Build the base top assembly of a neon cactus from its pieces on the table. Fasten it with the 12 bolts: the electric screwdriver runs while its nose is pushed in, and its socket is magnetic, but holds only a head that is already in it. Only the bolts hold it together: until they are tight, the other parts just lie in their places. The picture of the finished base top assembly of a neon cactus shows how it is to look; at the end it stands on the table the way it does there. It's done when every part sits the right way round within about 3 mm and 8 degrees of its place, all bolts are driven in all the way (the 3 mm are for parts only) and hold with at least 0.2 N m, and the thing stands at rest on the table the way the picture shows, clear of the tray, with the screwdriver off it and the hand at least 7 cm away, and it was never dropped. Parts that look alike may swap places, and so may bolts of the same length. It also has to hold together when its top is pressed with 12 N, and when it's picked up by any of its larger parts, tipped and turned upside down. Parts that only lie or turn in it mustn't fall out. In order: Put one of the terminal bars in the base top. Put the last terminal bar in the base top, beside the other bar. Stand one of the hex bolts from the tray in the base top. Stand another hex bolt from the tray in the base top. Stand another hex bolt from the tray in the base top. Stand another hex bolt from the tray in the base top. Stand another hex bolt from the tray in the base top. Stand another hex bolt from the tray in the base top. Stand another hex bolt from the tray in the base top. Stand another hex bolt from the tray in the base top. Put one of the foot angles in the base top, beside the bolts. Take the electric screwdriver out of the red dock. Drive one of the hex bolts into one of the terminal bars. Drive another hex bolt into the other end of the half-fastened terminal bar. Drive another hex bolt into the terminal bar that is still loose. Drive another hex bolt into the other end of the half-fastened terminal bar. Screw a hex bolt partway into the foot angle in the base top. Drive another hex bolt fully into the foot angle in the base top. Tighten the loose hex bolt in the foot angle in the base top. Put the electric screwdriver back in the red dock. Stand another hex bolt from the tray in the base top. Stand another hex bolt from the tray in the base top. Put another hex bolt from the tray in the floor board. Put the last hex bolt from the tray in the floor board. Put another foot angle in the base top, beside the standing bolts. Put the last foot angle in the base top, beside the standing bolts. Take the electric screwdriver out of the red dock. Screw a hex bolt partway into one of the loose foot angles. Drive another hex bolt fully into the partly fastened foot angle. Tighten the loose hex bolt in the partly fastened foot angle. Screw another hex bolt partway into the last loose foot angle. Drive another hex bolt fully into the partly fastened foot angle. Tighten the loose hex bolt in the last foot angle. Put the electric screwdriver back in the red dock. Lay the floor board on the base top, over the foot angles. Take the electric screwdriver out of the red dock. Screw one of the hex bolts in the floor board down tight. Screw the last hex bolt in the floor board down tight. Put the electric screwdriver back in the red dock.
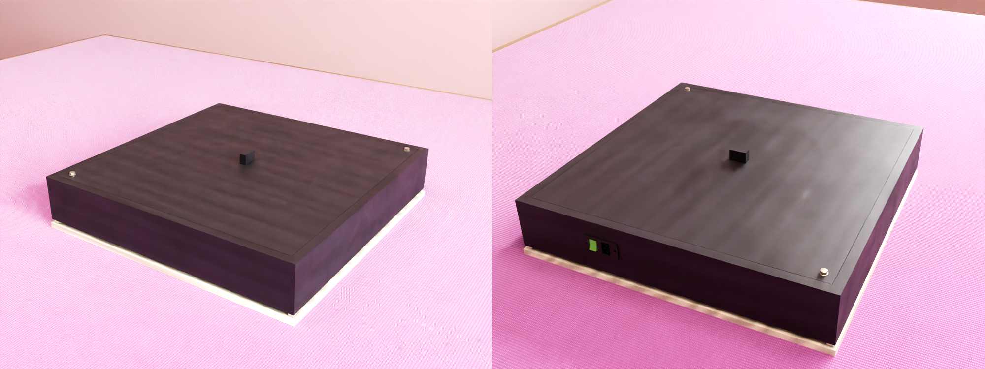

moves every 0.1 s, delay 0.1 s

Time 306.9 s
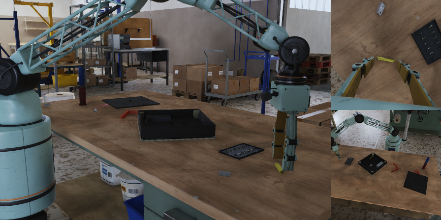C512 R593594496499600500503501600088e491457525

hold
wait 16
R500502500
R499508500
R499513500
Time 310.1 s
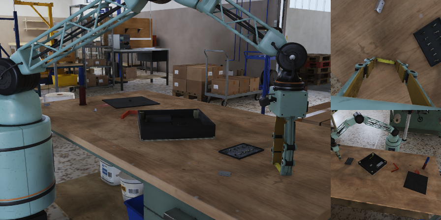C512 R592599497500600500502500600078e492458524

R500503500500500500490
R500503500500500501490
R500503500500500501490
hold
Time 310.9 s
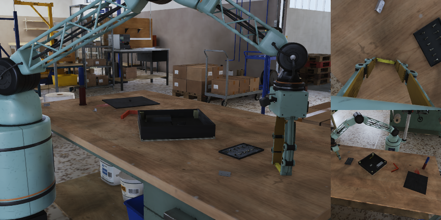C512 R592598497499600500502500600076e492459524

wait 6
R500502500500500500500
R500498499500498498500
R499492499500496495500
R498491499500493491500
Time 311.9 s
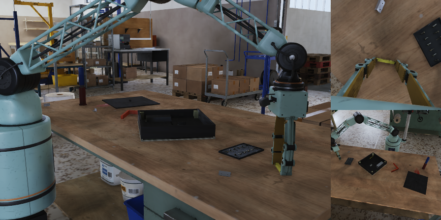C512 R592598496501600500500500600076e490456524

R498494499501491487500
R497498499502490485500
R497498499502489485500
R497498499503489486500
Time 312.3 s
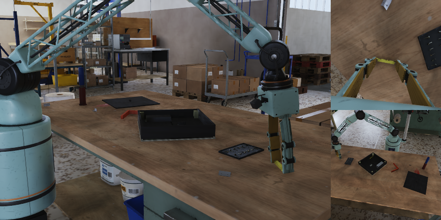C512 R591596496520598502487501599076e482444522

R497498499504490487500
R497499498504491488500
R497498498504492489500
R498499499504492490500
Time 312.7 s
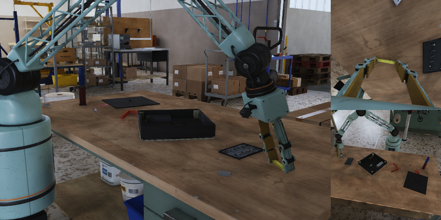C512 R590596496537593509473501596076e476438517

R498499500505492490500
R499499499505492489500
R499499499505491489500
R498499499506491489500
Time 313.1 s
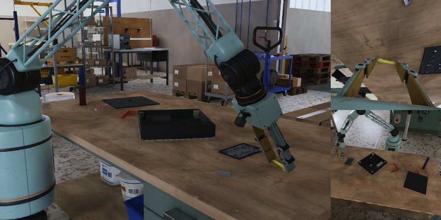C512 R589595496548586519462501592076e473438510

R498499499508490488500
R498499498509489486500
R498499498509488486500
R498499498510488486500
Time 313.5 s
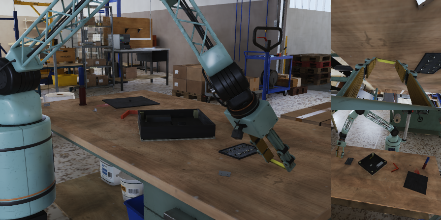C512 R588595495558574534449501586076e472443500

R498499499511488486500
R498499499511489487500
R497499499510490489500
R498502499508492492500
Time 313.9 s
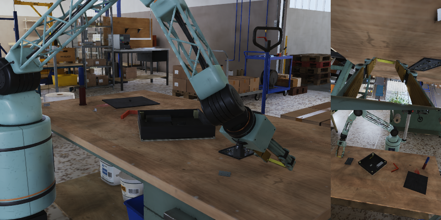C512 R587595495563558552436501577076e473454488

R499507500506495495500
R500509500503498497500
R501509500
R500505500
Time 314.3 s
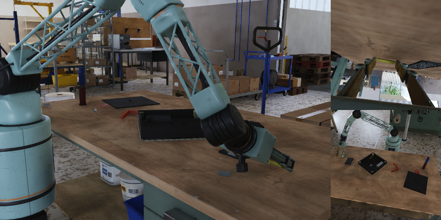C512 R587598494562551560431500572076e475461483

R500503500500500500500
hold
hold
hold
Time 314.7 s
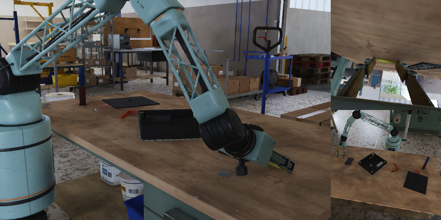C512 R587598494563550560431500572076e475461483

hold
hold
hold
R500502500
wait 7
R500502500500500500514
R500502500500500500511
hold
hold
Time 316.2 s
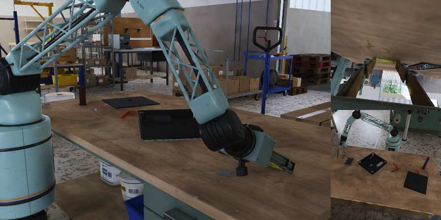C512 R587598494563550560431500572088e475462483

R500502500500500501497
hold
hold
R499502501500500500500
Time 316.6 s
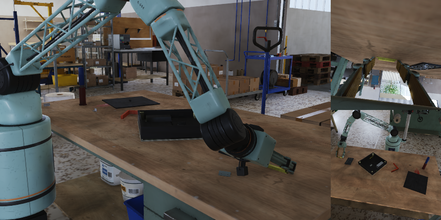C512 R587598494563550560431500572085e475462483

hold
R500502500500500501503
hold
hold
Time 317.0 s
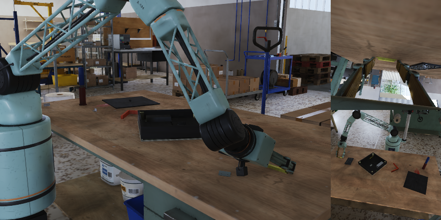C512 R587598494563550560431500572085e475462483

hold
hold
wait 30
R500500500
R500495500
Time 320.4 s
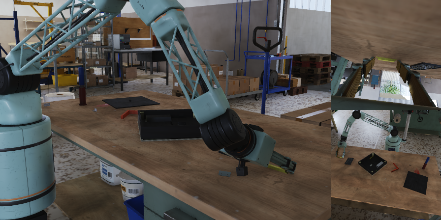C512 R587598494563550560431500572087e475462483

R500488500
R500483500
R500483501498500502487
R501487502494500506500
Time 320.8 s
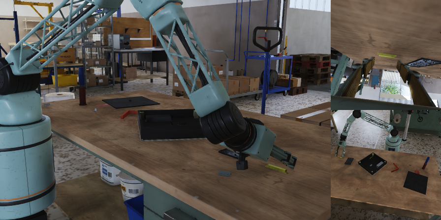C512 R587592494562551559431500572087e473456485

R502493502490500510500
R502498502488500513500
R502499502487500514500
R503500502486500515500
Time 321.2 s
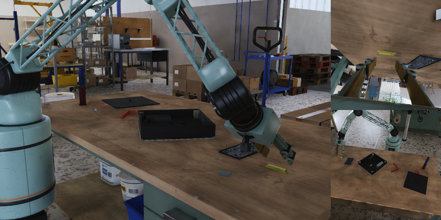C512 R587591495552569550431500572074e472448494

R502501502485500515500
R503502502485500515500
R502501502485500515500
R503503502485500515500
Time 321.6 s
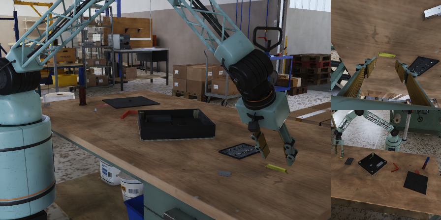C512 R588591496535587536431499572074e475444505

R503503502485500514500
R503503502484500514500
R502503502485500514500
R502502502486500514500
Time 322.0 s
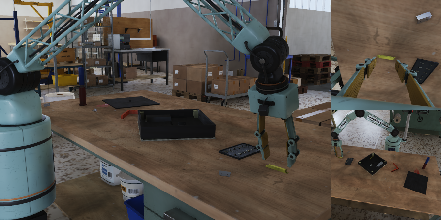C512 R589592497517597517430499572074e481446516

R502503501486500513500
R502502501488500510500
R501502501491500508500
R500501500494501505500
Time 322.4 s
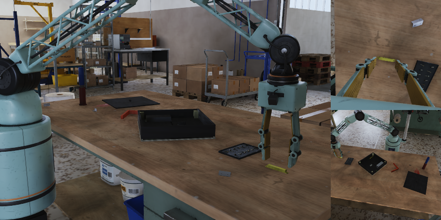C512 R589592496502600502431500572074e488452523

R501502501497500503500
hold
R501501500499500500500
R500500500
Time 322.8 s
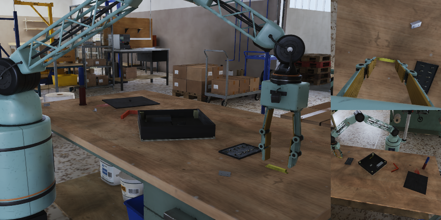C512 R590593497500600500431500572074e489454525

hold
hold
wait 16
R500504501500502500500
R500509501500504500500
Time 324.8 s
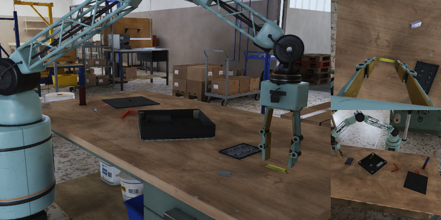C512 R590593497500600499432501573074e489453525

R500512501
R500509501500501500500
R500505501
hold
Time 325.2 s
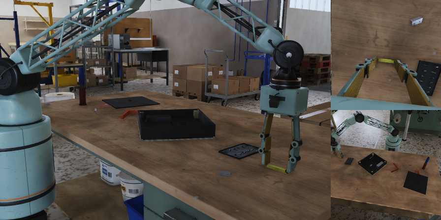C512 R590597497500600499434500575074e490455525

hold
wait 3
R500500500500500500460
R500500500500500500460
R500500500500500500460
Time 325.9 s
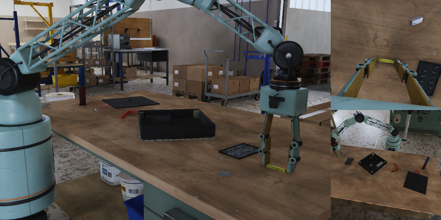C512 R590597497500600499434500575065e490455525

R500500500500500500460
R500500500500500500490
R500500500500500500490
R500500500500500500490
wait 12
R500496500
R500489500
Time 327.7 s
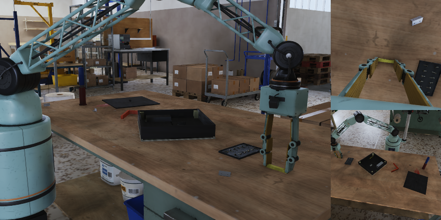C512 R590597497500600499434500575062e490455525

R495483505500499500500
R486480512500496500500
R476483522500493501500
R468488530500491501500
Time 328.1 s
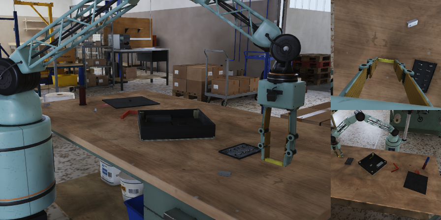C512 R586590501501600499431501572062e485445528

R463493535500489502500
R460494536501489502500
R459494537501489502500
R458494538501489502500
